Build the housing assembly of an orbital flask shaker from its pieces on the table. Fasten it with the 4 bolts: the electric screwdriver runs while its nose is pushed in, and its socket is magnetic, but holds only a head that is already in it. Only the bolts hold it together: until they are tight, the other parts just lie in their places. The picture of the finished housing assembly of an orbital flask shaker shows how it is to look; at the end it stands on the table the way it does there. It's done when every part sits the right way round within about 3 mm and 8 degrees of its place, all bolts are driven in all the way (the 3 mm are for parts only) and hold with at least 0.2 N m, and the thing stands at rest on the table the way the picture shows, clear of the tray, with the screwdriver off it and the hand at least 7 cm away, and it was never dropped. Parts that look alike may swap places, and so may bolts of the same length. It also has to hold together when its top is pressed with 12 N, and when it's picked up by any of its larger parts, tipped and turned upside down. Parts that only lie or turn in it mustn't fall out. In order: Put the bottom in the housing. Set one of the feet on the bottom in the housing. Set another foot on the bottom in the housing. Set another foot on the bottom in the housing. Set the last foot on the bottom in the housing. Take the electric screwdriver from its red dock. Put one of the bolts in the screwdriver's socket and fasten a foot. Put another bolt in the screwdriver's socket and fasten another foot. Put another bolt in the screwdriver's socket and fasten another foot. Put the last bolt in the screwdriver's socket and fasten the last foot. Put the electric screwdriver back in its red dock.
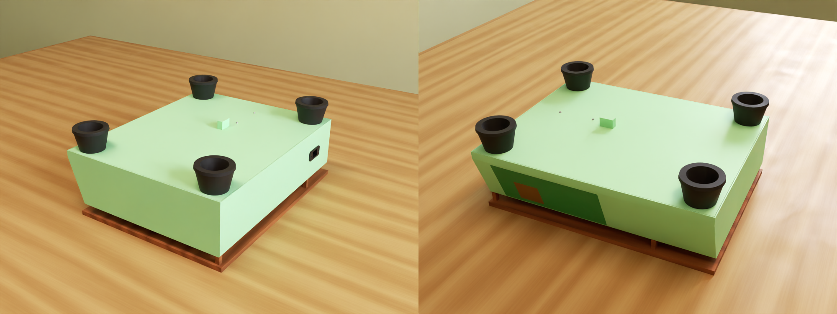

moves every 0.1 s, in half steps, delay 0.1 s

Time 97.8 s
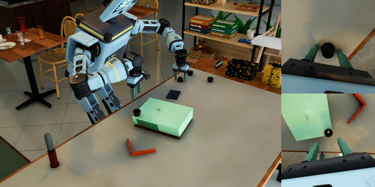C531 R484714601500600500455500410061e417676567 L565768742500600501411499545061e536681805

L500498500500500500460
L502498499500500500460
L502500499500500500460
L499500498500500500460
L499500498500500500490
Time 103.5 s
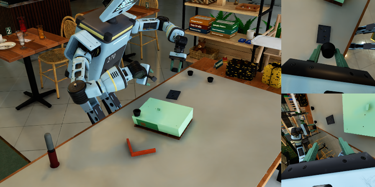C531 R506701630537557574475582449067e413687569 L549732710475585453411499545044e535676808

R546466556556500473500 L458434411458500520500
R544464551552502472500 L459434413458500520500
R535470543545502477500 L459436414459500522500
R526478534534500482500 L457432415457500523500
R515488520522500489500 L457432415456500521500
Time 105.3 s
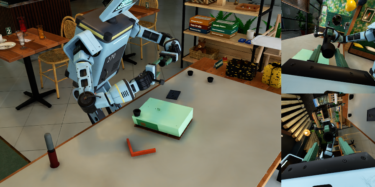C531 R518691646545500589501600499067e421709579 L524691657454501411411500546044e539701782

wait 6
R503500510500500500496
R511500526
R516500541
R520502548 L500500500
R519502546
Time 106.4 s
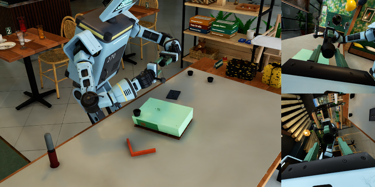C531 R521691652545500589501600499063e424710580 L524691657454501411411500546044e539701782

R517504539
R513504525
hold
hold
hold
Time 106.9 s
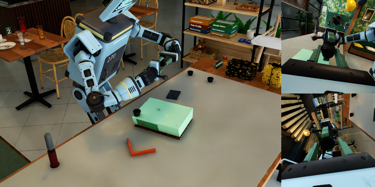C531 R524692659545500589501600499063e430711583 L524691657454501411411500546044e539701782

R500500500500500500460
R500500500500500500460
R500500500500500500460
R500500500500500500460
R500500500500500500490
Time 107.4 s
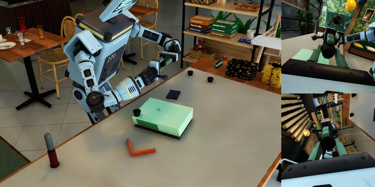C531 R524692659545500589501600499045e430711583 L524692657454501411411500546044e539701782

R500502500501500502490
R500502500501500502490
R500502500500500500500
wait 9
L500500500498500501518
hold
hold
L500498500500500500500
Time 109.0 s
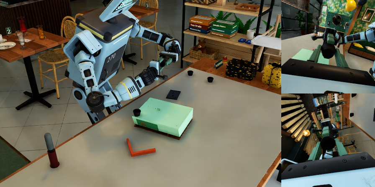C531 R524692659545500589501600499045e430711583 L524692657454500411411500546044e539701782

hold
hold
hold
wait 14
R499500498 L501500502
R495500485498500501500 L509500516
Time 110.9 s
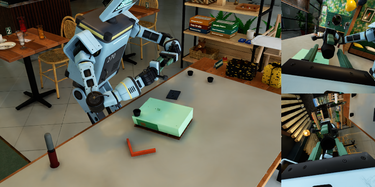C531 R524692659545500589501600500045e430711583 L524691657454500411411500546062e539701782

R494504468493500504500 L520502536502500499500
R501516447478500511500 L532502559509500495500
R510530427464500518500 L540502577520500489500
R514534413457500523500 L543506585536502482500
R514534407453500524500 L539512582549502476500e508398556
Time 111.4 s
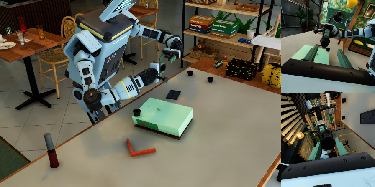C531 R525695648545517588493598484045e428703577 L531692669454509411411500546062e538695793

R513534405451500524500 L540512577555500474500
R512536401449500525500 L540514577556500473500
R512540401451500524500 L540516575556500471500
R511544399451500524500 L541514575556500471500
R514546401451500524500 L540512575556500473500
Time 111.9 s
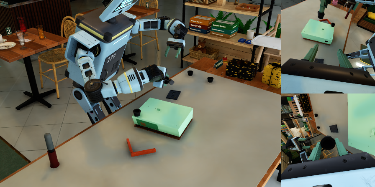C531 R528705621535563569472578444045e434686572 L542695691463560429411500546062e538673803

R513546399451500524500 L538510578556500473500
R510548402452500522500 L536510577556500471500
R509550405452500522500 L536510577556502471500e508462485
R507548407455500523500 L534506573555502474500
R509546411454498521500 L535502568551502475500
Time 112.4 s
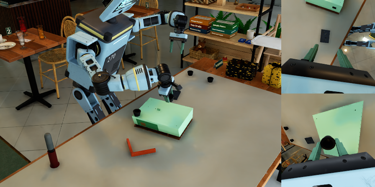C531 R530719591515594530457534416045e447676576 L553698715487596475411500545062e540660801

R511552418458498520500 L528502554538500481500
R512554429463500516500 L521500537527500487500
R510546455476500510500 L510500518515502493500
R505536482 L503500503
R501522497498498501500
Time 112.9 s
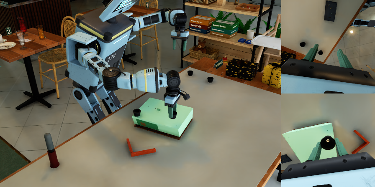C531 R532731573500600501454501411045e456675580 L559698726500600500411500545062e541658799

hold
hold
hold
hold
hold
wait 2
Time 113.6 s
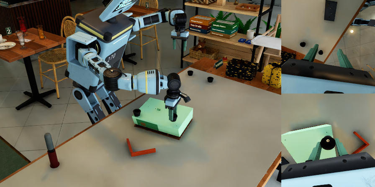C531 R533734573500600501455500411045e456676581 L559698725500600501411499545062e541658799

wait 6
R502502499
R508504498
R513510496498500501500
R520518496
R518522496
R514524498
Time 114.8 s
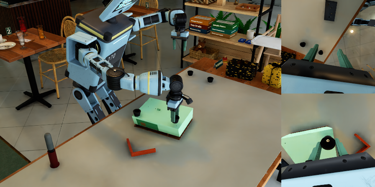C531 R536737572499600500455500411045e460677584 L559698725500600501411499545062e541658799

R508522498
R504516499
R500512500
R499510498
R499508496
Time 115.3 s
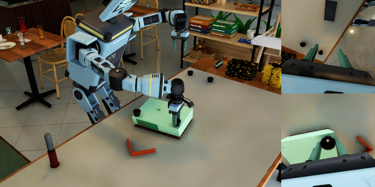C531 R537741572500600500455500411045e462679586 L559698725500600501411500545062e541658799

R500506500
R501506502
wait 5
L500500500
hold
hold
hold
hold
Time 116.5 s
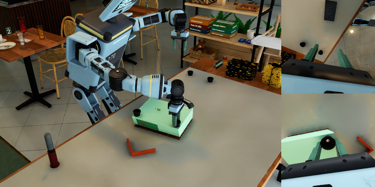C531 R537742571500600499455499411045e462680586 L559698725500600501411500545062e541658799

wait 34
R500502500
R500500500
R498498501
hold
R496498499
R498502501
R498504501
hold
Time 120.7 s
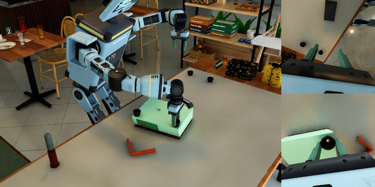C531 R536742571500600500455500411045e461680586 L559698725500600501411500545062e541658799

hold
hold
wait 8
R500502500500500500515
hold
hold
